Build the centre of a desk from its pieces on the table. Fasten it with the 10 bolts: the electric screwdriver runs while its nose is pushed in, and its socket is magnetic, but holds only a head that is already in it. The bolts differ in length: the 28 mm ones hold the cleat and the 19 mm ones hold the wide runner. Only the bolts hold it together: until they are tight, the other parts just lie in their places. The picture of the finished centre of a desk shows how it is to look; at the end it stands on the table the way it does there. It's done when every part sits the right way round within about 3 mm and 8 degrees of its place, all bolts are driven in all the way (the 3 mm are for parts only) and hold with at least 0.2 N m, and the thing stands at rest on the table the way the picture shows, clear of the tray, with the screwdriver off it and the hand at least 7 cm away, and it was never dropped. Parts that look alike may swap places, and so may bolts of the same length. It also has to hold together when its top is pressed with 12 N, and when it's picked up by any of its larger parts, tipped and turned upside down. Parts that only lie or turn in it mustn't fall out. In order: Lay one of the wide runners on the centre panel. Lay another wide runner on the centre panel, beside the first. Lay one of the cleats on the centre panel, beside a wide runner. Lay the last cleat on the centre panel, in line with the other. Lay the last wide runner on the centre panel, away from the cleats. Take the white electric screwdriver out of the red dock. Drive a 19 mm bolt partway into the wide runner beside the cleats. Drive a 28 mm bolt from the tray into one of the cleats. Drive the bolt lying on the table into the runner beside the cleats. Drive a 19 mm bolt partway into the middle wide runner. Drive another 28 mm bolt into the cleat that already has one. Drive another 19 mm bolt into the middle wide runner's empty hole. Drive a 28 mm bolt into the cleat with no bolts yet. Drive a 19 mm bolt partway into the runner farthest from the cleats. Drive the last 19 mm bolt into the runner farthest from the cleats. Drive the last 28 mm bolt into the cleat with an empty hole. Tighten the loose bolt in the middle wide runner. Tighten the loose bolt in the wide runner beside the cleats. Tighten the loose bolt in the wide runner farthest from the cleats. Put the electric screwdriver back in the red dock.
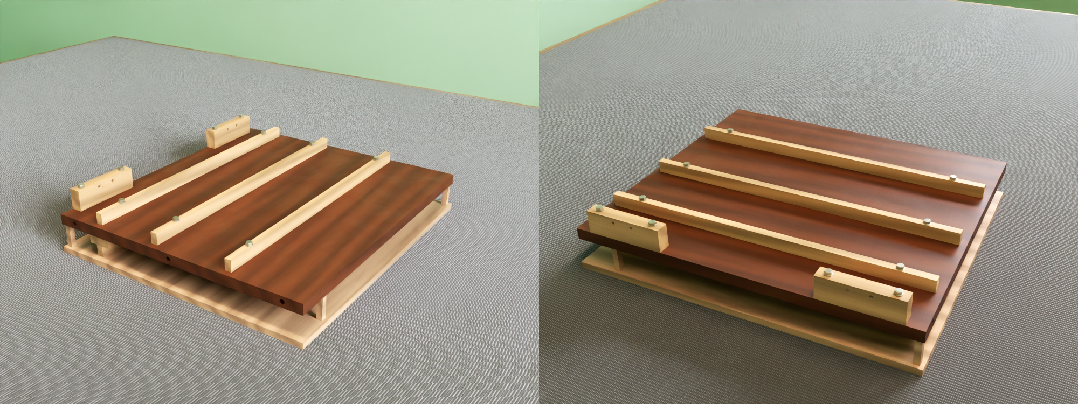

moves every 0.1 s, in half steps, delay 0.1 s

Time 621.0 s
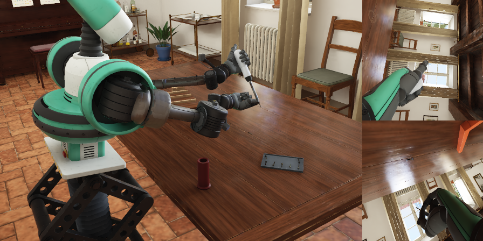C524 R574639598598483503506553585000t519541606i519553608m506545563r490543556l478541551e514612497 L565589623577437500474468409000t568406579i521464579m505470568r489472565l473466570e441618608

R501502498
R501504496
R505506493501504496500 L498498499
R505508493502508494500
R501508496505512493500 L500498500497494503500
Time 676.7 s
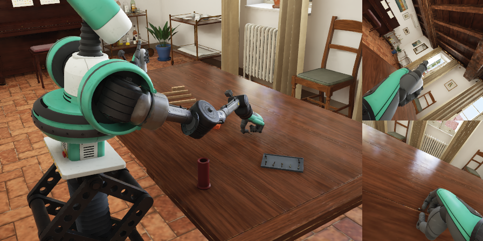C524 R564676598488597521591503541002t517534606i518559608m506543574r490540566l478539560e507615504 L454609715590475534538509408000t569406579i521464579m505470568r489472564l473466570e369586626

L500512500500502500500
hold
hold
L497512501
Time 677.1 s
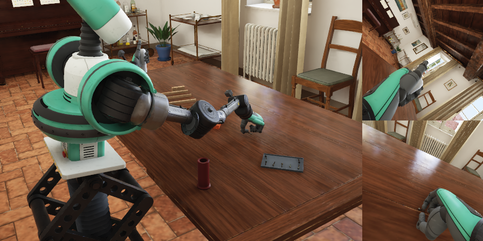C524 R564676598488597521591503541002t517534606i518559608m506543574r490540566l478539560e507615504 L454609715591475534537510408000t569406579i521464579m505470568r489472564l473467570e369586626

hold
hold
hold
hold
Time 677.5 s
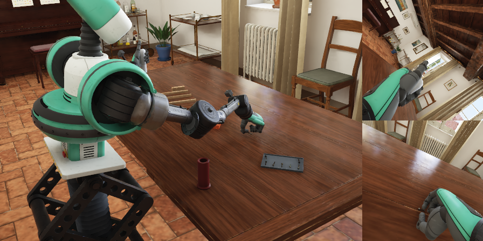C524 R564676598488597521591503541002t517534606i518559608m506543574r490540566l478539560e507615504 L454609715591475534537509408000t569406579i521464579m505470568r489472564l473467570e369586626

hold
L500512500
hold
hold
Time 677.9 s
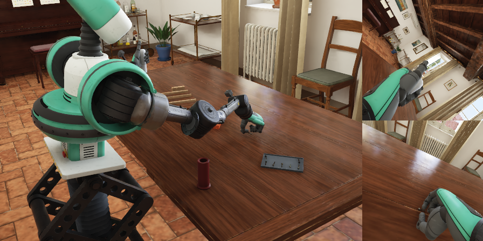C524 R564676598488597521591503541002t517534606i518559608m506543574r490540566l478539560e507615504 L454609715591475534537509408000t569406579i521464579m505470568r489472564l473467570e369586626

hold
hold
hold
L498512499
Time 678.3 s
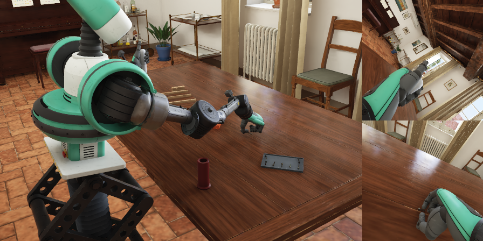C524 R564676598488597521591503541002t517534606i518559608m506543574r490540566l478539560e507615504 L454609715591475534537509408000t569406579i521464579m505470568r489472564l473467570e369587626

hold
L499512502
L499512502
hold
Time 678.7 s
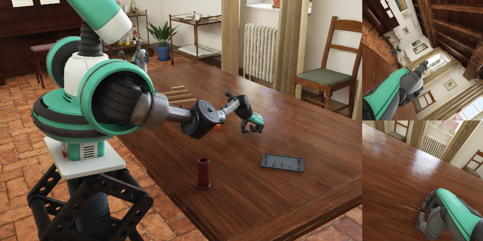C524 R564676598488597521591503541002t517534606i518559608m506543574r490540566l478539560e507615504 L454609715591475534537510408000t569406579i521464579m505470568r489472564l473467570e369587626

hold
hold
hold
hold
